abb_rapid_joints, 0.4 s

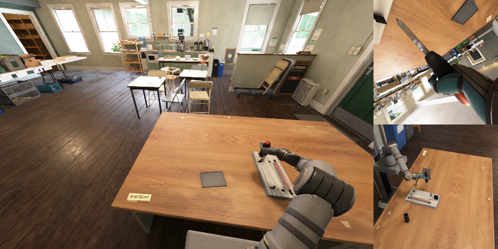R joints 42 48 2 80 89 72 126, 617 -210 211, 100 3 4, -1 94 -35, 0, tips 31 55 85, 17 30 60, 4 29 59. Torso joints 505. Base. Camera 27 169 732, 80 11 -59, 13 -99 0
MoveAbsJ [41.5,47.8,2.3,79.9,88.6,72.0,126.0], vmax, fine, tool0;
g_MoveTo 0.0;
Set_thumb [30.5,55.1,85.3];
Set_index [16.6,29.8,59.7];
Set_middle [4.4,28.7,59.3];
Set_torso [504.6];
Set_base [0.0,0.0,0.0];

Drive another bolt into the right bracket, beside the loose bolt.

MoveAbsJ [41.6,57.6,4.6,66.3,100.8,57.9,140.4], vmax, fine, tool0;
Set_thumb [28.6,60.5,81.9];
Set_index [18.4,36.8,44.7];
Set_middle [4.7,38.7,46.4];
Set_base [0.0,0.2,0.0];
